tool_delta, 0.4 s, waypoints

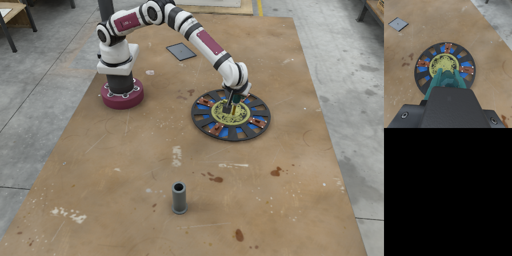R 158 644 842, 18 75 63, 89 15 -43, 28. Camera 1563, 0 69 72, 100 0 0

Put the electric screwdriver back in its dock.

R457495403476491545472
